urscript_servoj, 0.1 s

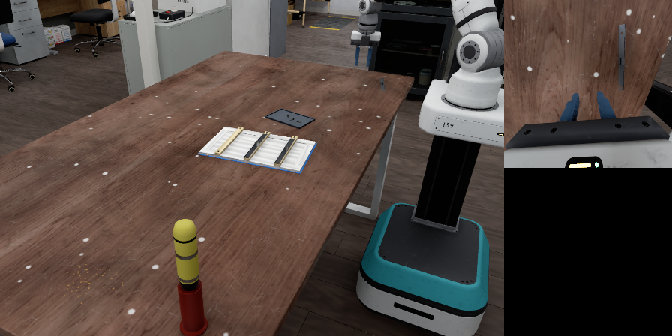R joints 127 33 108 0 40 41, -245 -412 100, 0 0 -100, -21 98 0, 34. Torso joints 463. Base. Camera 1478 -45 603, -77 -39 -51, -45 89 0
servoj([2.2100, 0.5804, 1.8793, -0.0005, 0.6897, 0.7193])
rq_move(177)
set_torso([0.463])
set_base([0.000, 0.000, 0.0000])

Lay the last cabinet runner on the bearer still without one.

servoj([2.3025, 0.5674, 1.9331, -0.0005, 0.6494, 0.6092])
set_base([0.000, 0.000, 0.0001])
